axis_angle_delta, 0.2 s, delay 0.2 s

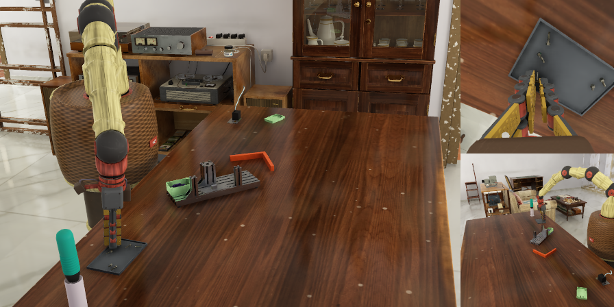R 377 -653 27, -13 0 -99, 50 -86 -7, 5. Base. Camera 1089 -1768 809, -29 87 -39, 95 30 -4

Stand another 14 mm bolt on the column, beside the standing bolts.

position: 1.7 2.7 4.0; rotation: 0.27 -0.33 -0.90 13.5; gripper: 0.4
base: 0.0 0.0 0.0
